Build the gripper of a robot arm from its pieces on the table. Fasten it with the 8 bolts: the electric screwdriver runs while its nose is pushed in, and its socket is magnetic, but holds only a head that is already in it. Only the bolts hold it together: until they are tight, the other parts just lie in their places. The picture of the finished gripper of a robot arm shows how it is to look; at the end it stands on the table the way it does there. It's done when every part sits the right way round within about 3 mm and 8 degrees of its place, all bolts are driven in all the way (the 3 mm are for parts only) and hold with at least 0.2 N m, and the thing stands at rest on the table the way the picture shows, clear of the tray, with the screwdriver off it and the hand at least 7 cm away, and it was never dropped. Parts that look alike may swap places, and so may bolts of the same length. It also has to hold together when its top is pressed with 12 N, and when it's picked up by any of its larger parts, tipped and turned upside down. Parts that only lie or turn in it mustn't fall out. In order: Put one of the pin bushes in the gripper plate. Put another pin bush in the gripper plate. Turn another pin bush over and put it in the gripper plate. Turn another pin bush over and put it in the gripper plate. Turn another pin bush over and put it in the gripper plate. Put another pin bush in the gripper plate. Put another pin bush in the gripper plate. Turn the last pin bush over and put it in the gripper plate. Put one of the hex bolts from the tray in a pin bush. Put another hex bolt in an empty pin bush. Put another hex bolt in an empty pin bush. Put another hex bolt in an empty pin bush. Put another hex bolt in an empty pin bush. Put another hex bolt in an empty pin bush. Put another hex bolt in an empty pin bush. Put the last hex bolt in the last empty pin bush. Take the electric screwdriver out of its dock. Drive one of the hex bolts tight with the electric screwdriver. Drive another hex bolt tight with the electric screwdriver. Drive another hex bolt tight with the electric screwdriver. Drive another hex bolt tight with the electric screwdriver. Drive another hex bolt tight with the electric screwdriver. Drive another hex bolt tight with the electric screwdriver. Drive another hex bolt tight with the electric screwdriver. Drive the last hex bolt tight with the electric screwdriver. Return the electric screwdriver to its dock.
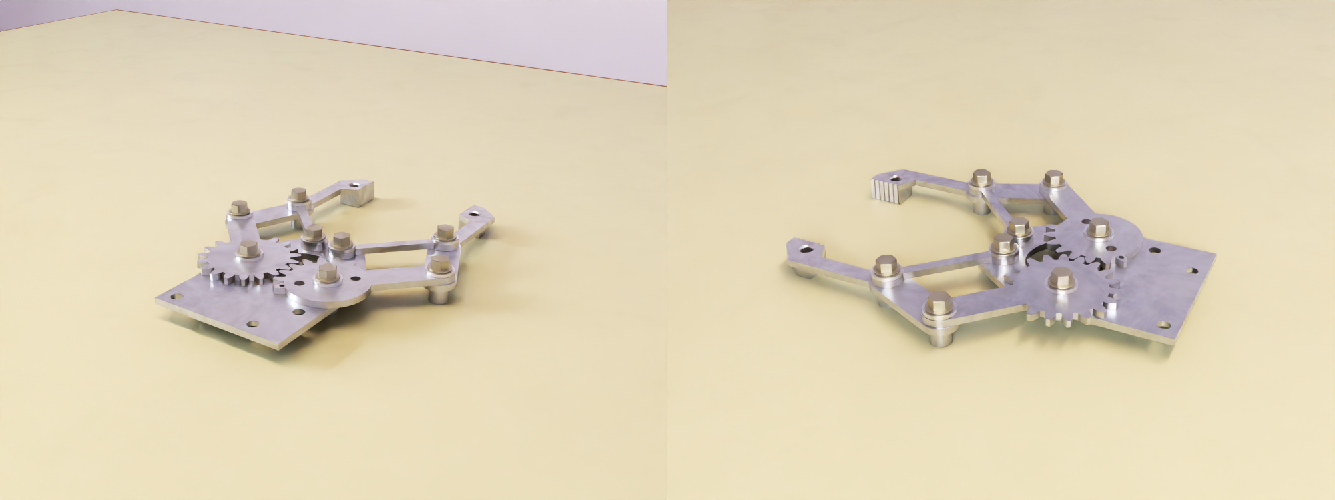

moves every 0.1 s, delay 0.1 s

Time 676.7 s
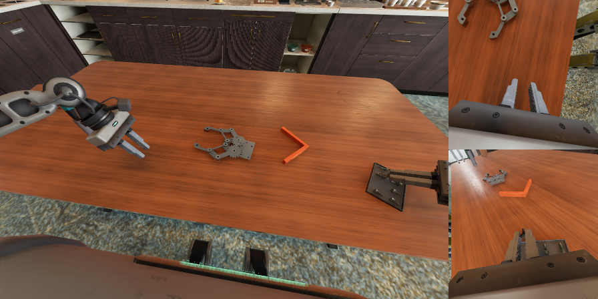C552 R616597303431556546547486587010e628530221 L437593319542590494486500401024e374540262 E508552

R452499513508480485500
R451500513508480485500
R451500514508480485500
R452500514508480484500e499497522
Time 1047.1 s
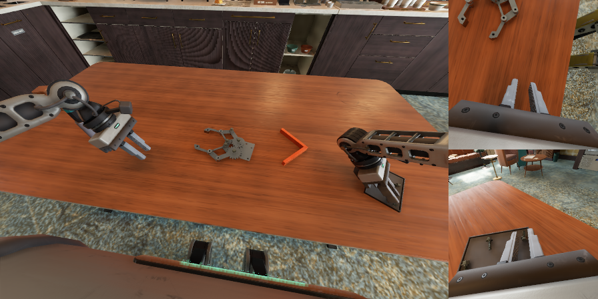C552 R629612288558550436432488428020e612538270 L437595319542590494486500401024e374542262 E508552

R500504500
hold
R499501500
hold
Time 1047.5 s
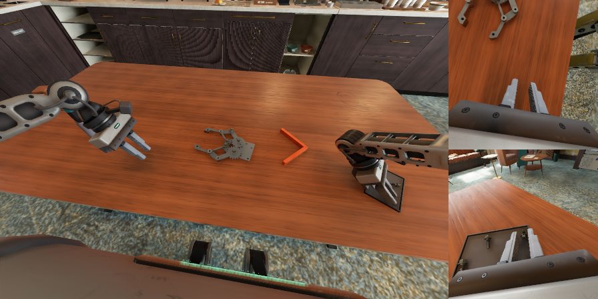C552 R629613288558550436432488428020e611539270 L437595319542590494486500401024e374542262 E508552

hold
R500500500500500500480
hold
hold
hold
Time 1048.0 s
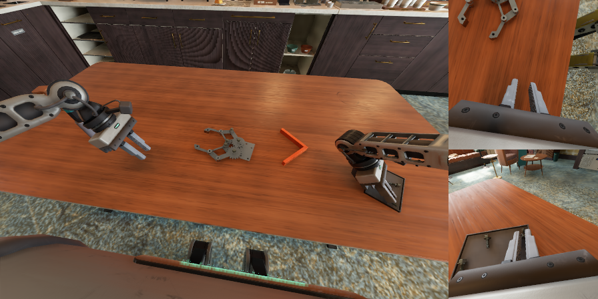C552 R629613288558550436432488428010e611539270 L437595319542590494486500401024e374542262 E508552

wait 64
R500499500
R500492500e501493501
R499482501
R491472504501499502500
R480467506501497506500
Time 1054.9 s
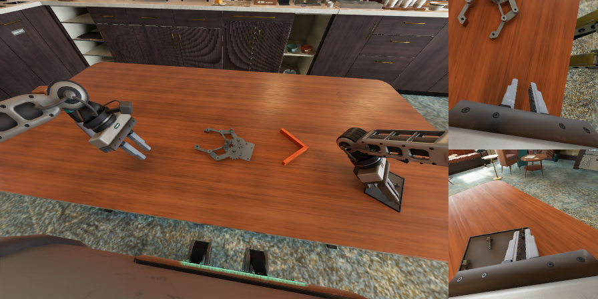C552 R628608288558551437432488428010e613534269 L437595319542590494486500401024e374542262 E508552

R466475511502494510500
R455489515504492513500
R448497517504492515500
R446499517504492516500
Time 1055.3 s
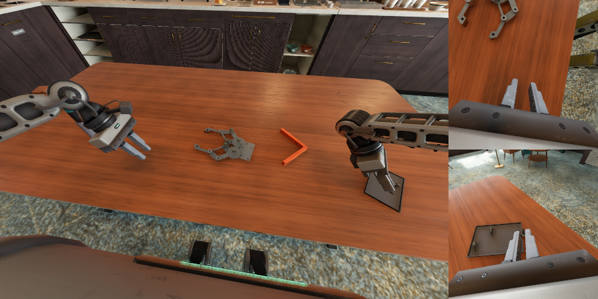C552 R609599295554565446444480420010e612529270 L437595319542590494486500401024e374542262 E508552

R447499516505491516500e488489515
R449500516505491516500
R448501516505491516500e487494514
R447502515505491516500
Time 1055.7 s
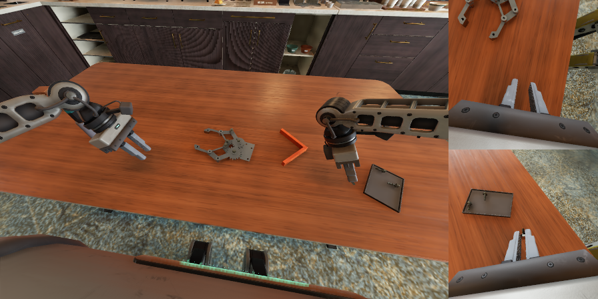C552 R589600301545578457459476412010e607527276 L437595319542590494486500401024e374542262 E508552

R446501515505491515500
R446501515505491515500
R446499516505491516500
R446498517505491516500
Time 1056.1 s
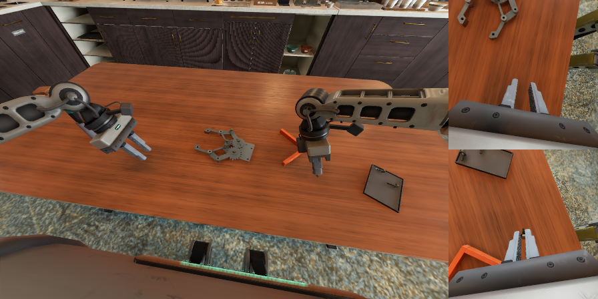C552 R565600308531590469477475406010e600528282 L437596319542590494486500401024e374542262 E508552

R447499516505491516500
R447499515505491516500e482503512
R447499515505491516500 Le500502500
R447499516505491516500
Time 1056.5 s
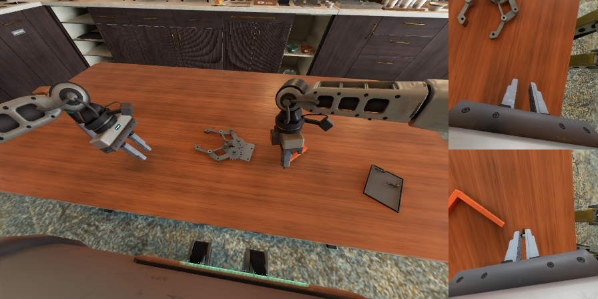C552 R539600316510598480498480402010e592530288 L437596319542591494486500401024e374543262 E508552

R446498516505491516500
R445496516505491516500
R446498515505491515500
R447498515505491515500e476507509
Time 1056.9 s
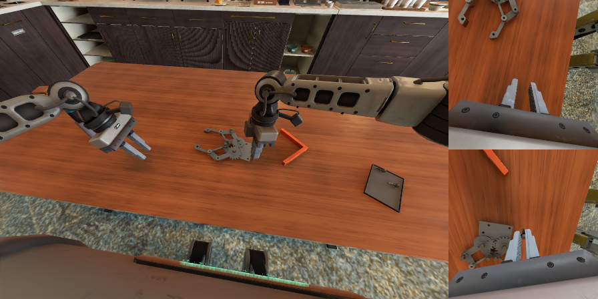C552 R518598322491599486514487402010e582534292 L437595319542590494486500401024e374542262 E508552

R451501513505492515500
R455504512505493514500
R468510508503495509500
R484516504502497504500
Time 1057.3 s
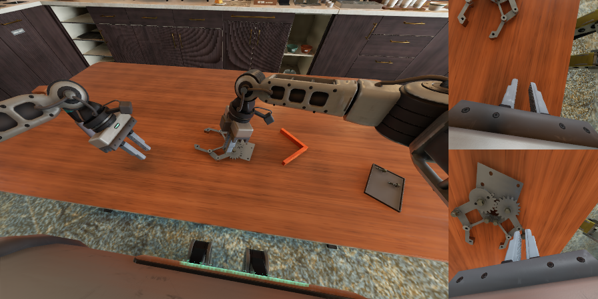C552 R497598327472596490527498404009e573538295 L437595319542590494486500401024e374542262 E508552

R495516502501499502500
R500511501
R501507500
R500505499
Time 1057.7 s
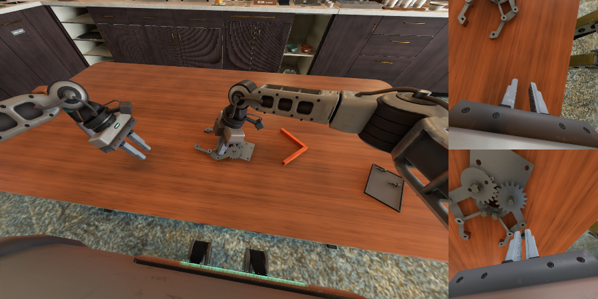C552 R495604328470595491528500404009e572541295 L437595319542590494486500401024e374542262 E508552

R500503499
R500501500
hold
hold
hold
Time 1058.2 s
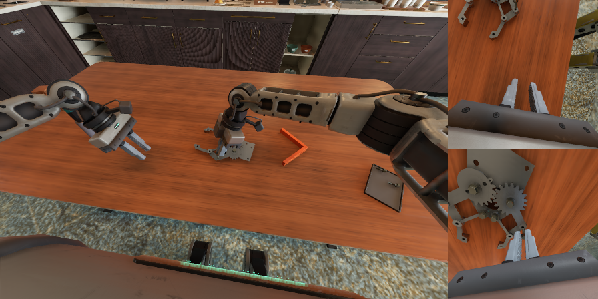C552 R495605328470595491528500404009e571542295 L437595319542590494486500401024e374542262 E508552

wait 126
R500501500
R501504500
R501505501501500500500
R500504501
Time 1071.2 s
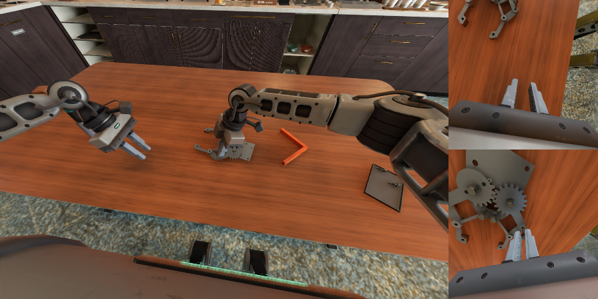C552 R495606328470595492528501404009e572542295 L437595319542590494486500401024e374542262 E508552

R500502500
R500502500
hold
R499501500
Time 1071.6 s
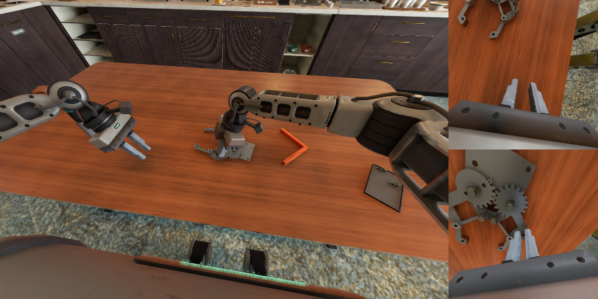C552 R495607328470595492528501404009e571543294 L437595319542590494486500401024e374542262 E508552

R499501499
hold
R500501500
R500501500
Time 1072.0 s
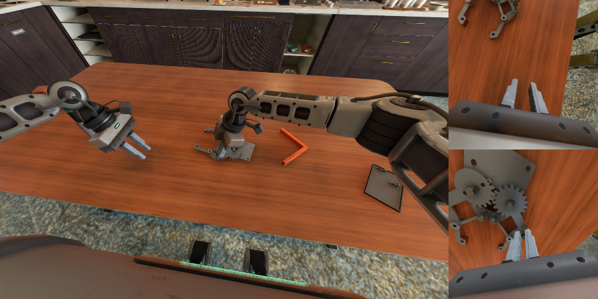C552 R495608328470595492528501404009e571543294 L437595319542590494486500401024e374542262 E508552

hold
hold
hold
hold
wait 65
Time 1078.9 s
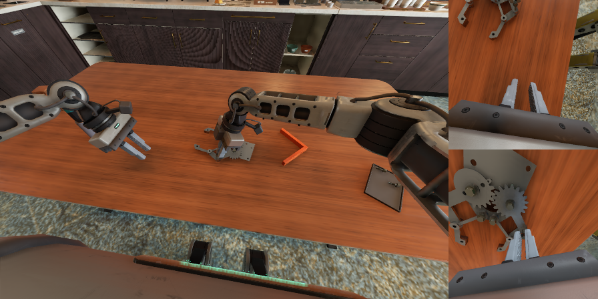C552 R495608328470595492528501404009e571543294 L437595319542590494486500401024e374542262 E508552

hold
hold
hold
hold
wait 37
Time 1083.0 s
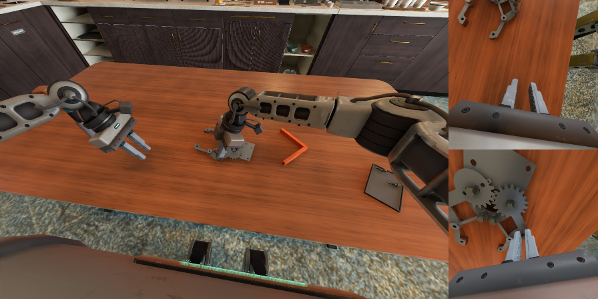C552 R495608328470595492528501404009e571543294 L437595319542590494486500401024e374542262 E508552

hold
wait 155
R500501500
R500503500
R500505500
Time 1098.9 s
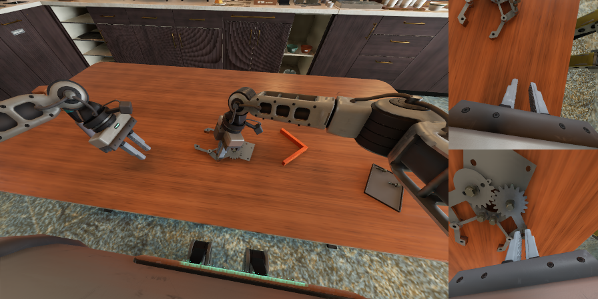C552 R495609328470595492528501404009e571543294 L437595319542590494486500401024e374542262 E508552

R500505500
R500505501
hold
R500501500500500499515
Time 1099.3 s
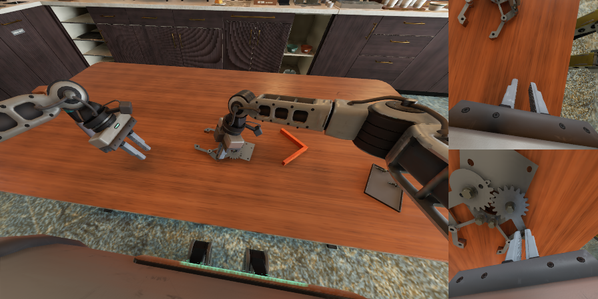C552 R495610328470595492528500404015e571544294 L437595319542590494486500401024e374542262 E508552

R500500500500500499508
R500497500
R500488501
R504479501500501500500
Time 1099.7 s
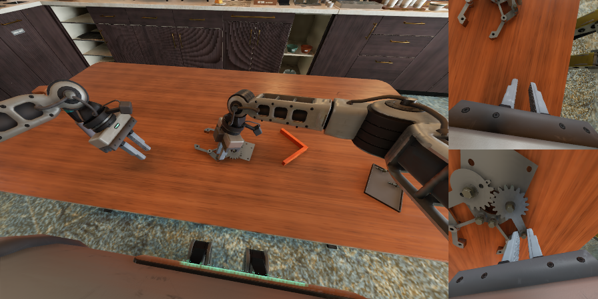C552 R495608328471595492528500404017e571543295 L437595319542590494486500401024e374542262 E508552

R514475500500503500500
R526476498501505499500
R539486497500507497500
R548496497500509496500
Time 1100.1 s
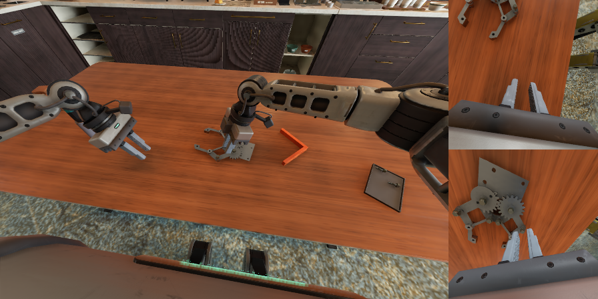C552 R506599328473596495521501402017e581537292 L437595319542590494486500401024e374542262 E508552

R553500497500510496500
R554500496501510497500
R552501496500510497500
R552501496500510496500
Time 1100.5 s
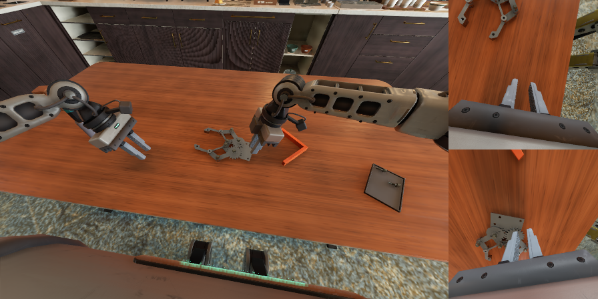C552 R529599326477597499506501400017e598535283 L437595319542590494486500401024e374542262 E508552

R553501497500510496500
R554501497500510496500e528492474
R553501498500510496500
R553501497501510496500
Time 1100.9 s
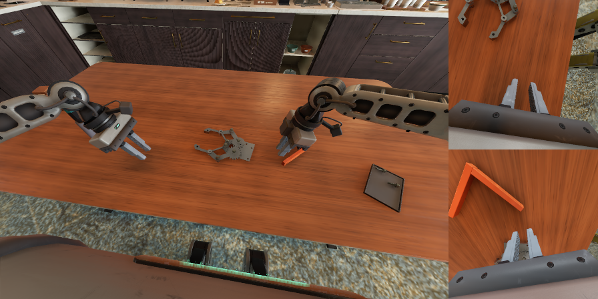C552 R552600325483598503491501400017e611533272 L437595319542590494486500401024e374542262 E508552

R553502496501511496500
R553501495500511496500
R553500495500510496500
R554499496501510496500
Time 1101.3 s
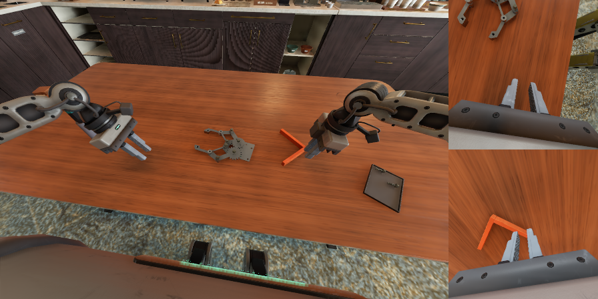C552 R575600322489599506475503403017e619532259 L437596319542590494486500401024e374542262 E508552

R553500496501510496500
R552502497500510496500
R552501497500510497500
R553499497500510497500
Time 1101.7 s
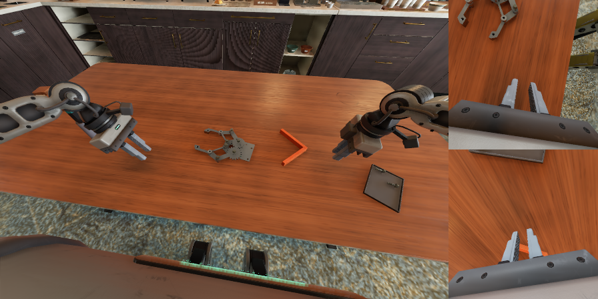C552 R601601320496600508459506409017e624531249 L437595319542590494486500401024e374542262 E508552

R553500496501510496500
R553501496501511496500
R554501496501511496500
R553502497500510496500
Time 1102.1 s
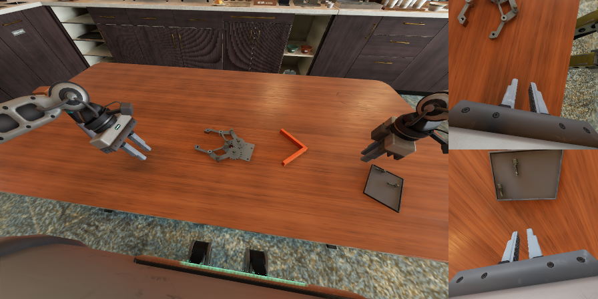C552 R622601319502600509447509416017e626531243 L437595319542590494486500401024e374542262 E508552

R546507496500509496500
R536513496501507497500e500500500
R522517497501504498500
R509517499
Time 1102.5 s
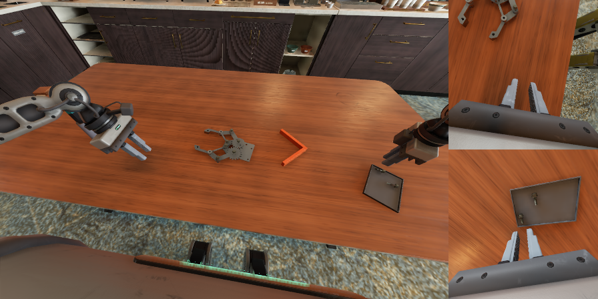C552 R638608317507599509439512422017e626532243 L437596319542590494486500401024e374543262 E508552

R502514500
R500509500
R500507500
R500504500
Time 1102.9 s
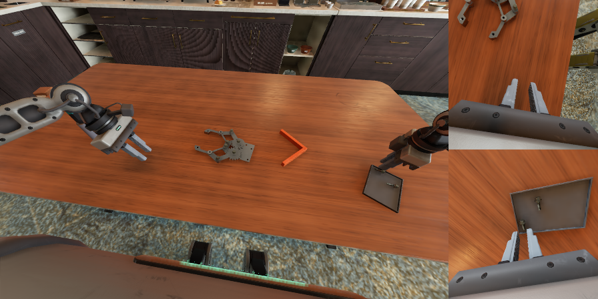C552 R639612317507599509439512422017e625534244 L437596319542590494486500401024e375543262 E508552

hold
R500500500
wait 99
R500501500500501500495
R501506500
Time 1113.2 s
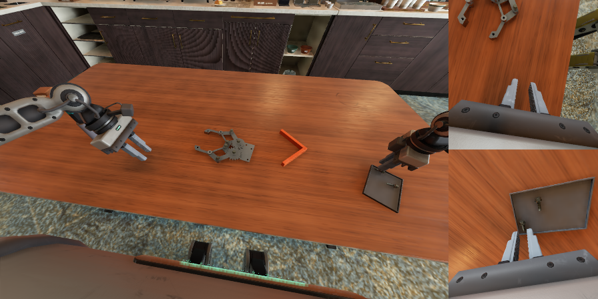C552 R639612317507599510439512422017e625534244 L437596319542590494486500401024e375543262 E508552

R501511499500499500500
R501511499
R500508500
R500505501
